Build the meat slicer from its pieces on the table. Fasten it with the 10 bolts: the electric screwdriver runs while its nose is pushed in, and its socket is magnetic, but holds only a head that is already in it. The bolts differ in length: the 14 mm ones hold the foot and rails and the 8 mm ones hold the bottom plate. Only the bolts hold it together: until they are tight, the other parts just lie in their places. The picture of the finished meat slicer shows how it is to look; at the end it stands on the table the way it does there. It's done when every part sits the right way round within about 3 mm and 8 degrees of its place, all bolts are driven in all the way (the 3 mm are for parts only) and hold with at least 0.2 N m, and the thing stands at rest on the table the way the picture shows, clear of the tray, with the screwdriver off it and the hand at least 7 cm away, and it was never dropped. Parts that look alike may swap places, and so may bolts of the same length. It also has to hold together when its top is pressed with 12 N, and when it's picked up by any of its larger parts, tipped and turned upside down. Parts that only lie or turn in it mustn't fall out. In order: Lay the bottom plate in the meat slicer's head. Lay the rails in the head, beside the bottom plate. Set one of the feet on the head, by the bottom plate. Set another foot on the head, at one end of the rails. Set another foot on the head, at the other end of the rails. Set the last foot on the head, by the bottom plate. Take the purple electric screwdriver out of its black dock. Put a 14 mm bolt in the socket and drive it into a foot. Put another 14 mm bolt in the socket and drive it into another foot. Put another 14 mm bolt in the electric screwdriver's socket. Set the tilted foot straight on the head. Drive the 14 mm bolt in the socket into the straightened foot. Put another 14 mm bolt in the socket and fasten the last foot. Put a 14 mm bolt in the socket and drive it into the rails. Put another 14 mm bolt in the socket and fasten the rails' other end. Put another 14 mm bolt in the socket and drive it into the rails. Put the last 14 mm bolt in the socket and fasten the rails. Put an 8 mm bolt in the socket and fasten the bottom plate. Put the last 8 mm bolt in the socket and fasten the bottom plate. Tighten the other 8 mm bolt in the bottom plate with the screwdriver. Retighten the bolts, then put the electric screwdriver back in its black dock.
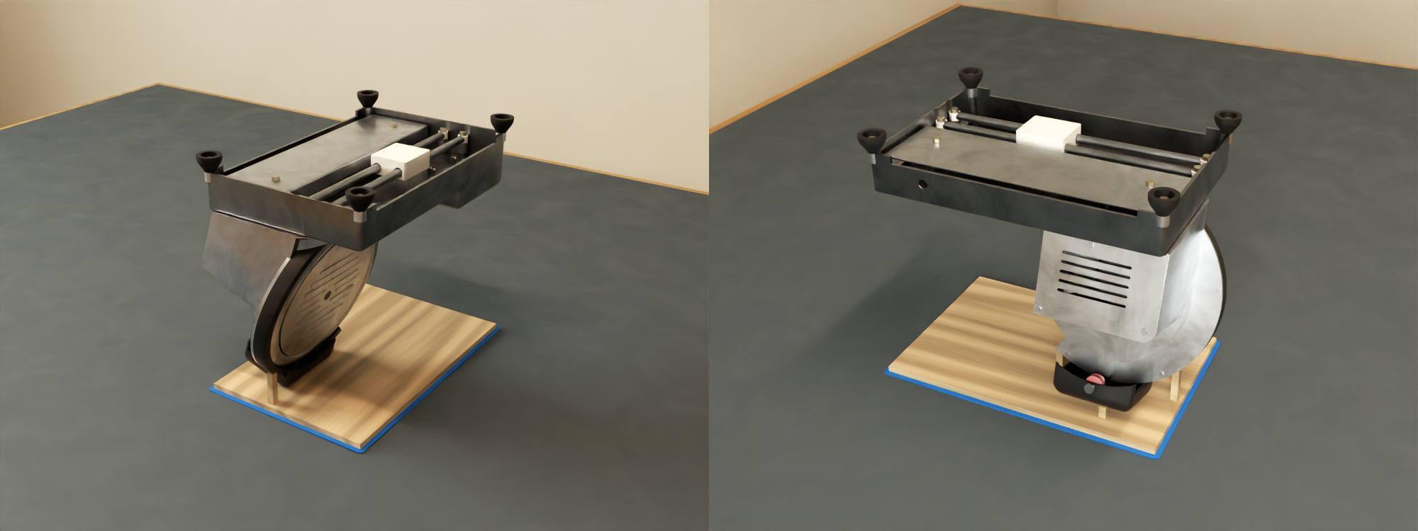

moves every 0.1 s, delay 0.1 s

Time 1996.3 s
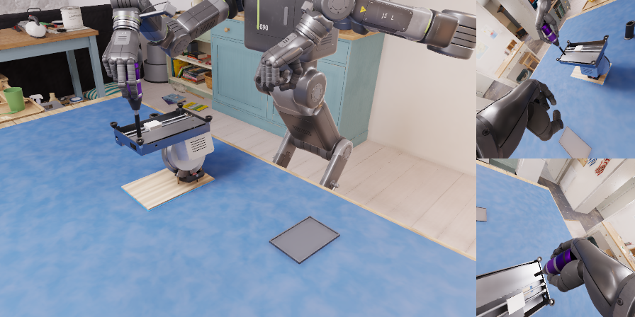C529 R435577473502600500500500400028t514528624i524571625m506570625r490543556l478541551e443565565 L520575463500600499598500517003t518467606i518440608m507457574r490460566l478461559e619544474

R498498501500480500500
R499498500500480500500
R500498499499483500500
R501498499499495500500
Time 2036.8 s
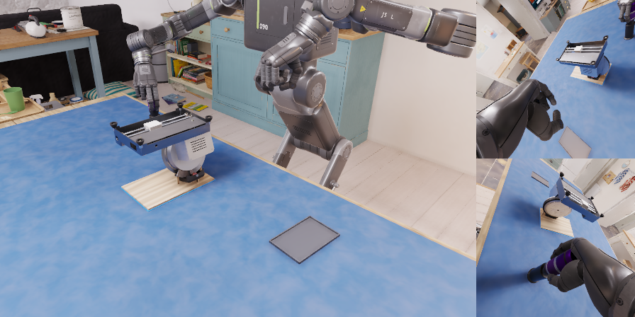C529 R423623567502600499526499403028t513528624i524571625m506570625r490543556l478541551e435575664 L520575463500600499598500517003t518467606i518440608m507457574r490460566l478461559e619544474

hold
R500499500
R500500500
hold
hold
R500499500
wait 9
R500500500t502518495i499493499m500491497
Rt499500500i500499500m500499500
Rt500499500i500501500m500501500
Rt500499500i500502500m500501500
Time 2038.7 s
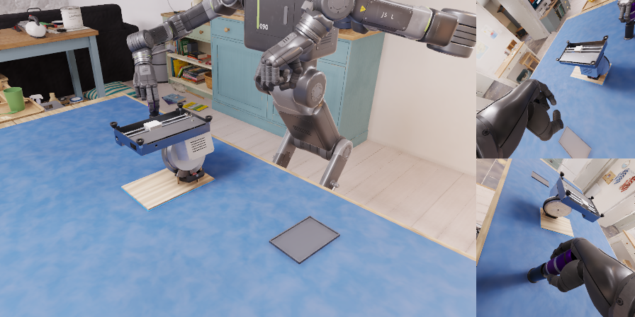C529 R423623567502600499526499403029t513527624i525571626m506571625r490543556l478541551e435575664 L520575463500600499598500517003t518467606i518440608m507457574r490460566l478461559e619544474

Rt500499500i500502500m500502500
Rt500498500i500503500m500503500
Rt501489500i499508500m500509500r500499504l500500502
Rt501485500i499512500m500513500l500499503
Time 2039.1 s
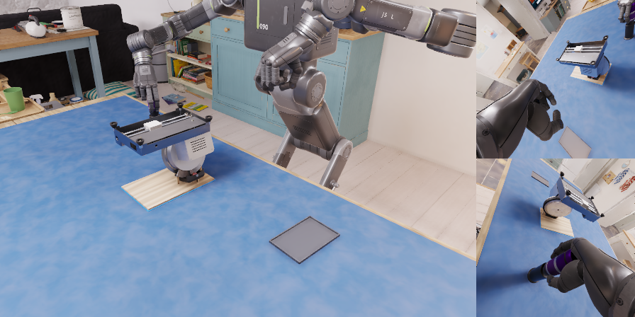C529 R423623567502600499526499403036t513524624i525574626m506574625r490543556l478541551e435575664 L520575463500600499598500517003t518467606i518440608m507457574r490460566l478461559e619544474

Rt501485500i499512500m500513500r500498507l501498506
Rt501491500i500507500m500507500
Ri500502500m500501500r500501503l500500503
Rr500500502l500500502
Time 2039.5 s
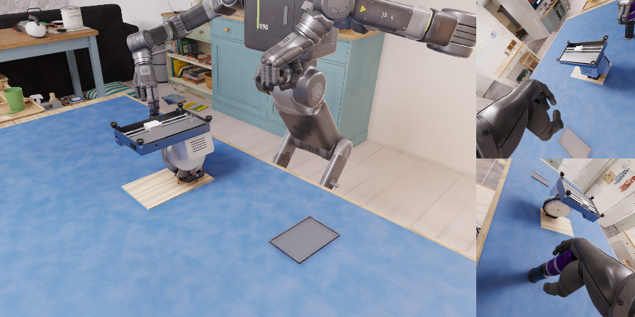C529 R423623567502600499526499403065t515507625i524587626m506588625r490541563l479539557e435575664 L520575463500600499598500517003t518467606i518440608m507457574r490460566l478461559e619544474

Rr500500502l500500502
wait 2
R500499500r500499501
R500498500
R500495500
R500492500
R500488500
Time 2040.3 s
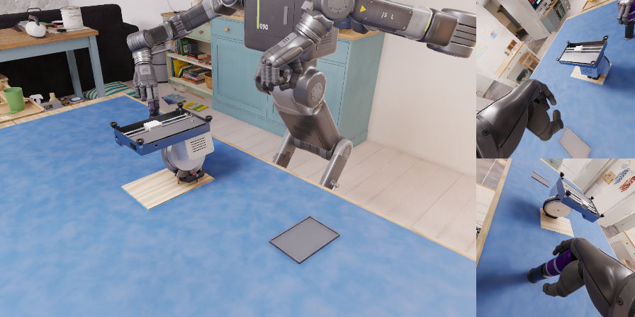C529 R423623567502600499526499403065t515507625i524587626m506587625r490540566l479539559e435575664 L520575463500600499598500517003t518467606i518440608m507457574r490460566l478461559e619544474

R500484500
R499478500
R499472499
R499467500
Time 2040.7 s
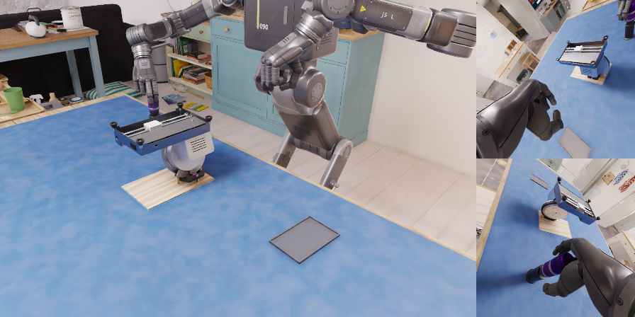C529 R423617567501600499526499403065t515507625i524587626m506587625r490540566l479539559e434573664 L520575463500600499598500517003t518467606i518440608m507457574r490460566l478461559e619544474

R500463500
R500461500
R501463500
R501467500
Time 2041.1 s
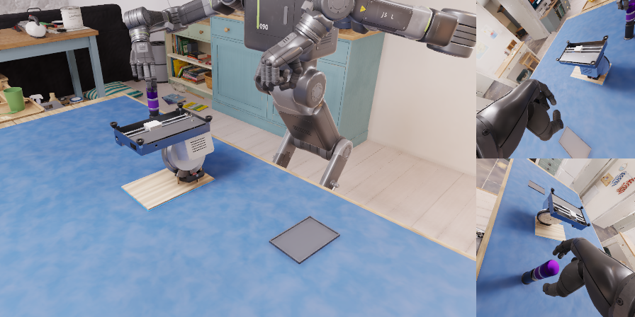C529 R423602567501600499526499403065t515507625i524587626m506587625r490540566l479539559e431568663 L520575463500600499598500517003t518467606i518440608m507457574r490460566l478461559e619544474

R500474500
R500481500
R500489500
hold
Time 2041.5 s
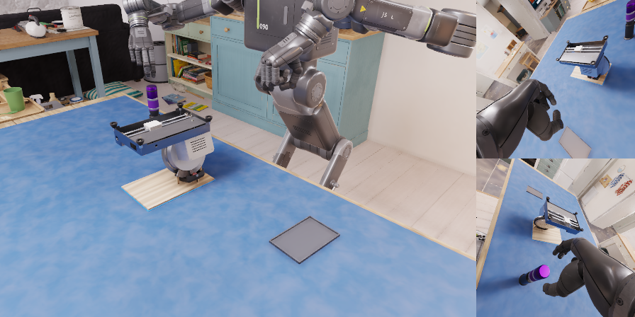C529 R424592567501600499526499403065t515507625i524587626m506587625r490540566l479539559e429566662 L520575463500600499598500517003t518467606i518440608m507457574r490460566l478461559e619544474

hold
hold
hold
hold
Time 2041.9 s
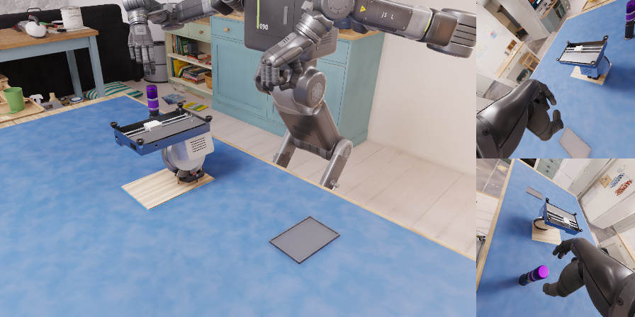C529 R424591567502600499526499403065t515507625i524587626m506587625r490540566l479539559e429565662 L520575463500600499598500517003t518467606i518440608m507457574r490460566l478461559e619544474

hold
hold
hold
hold
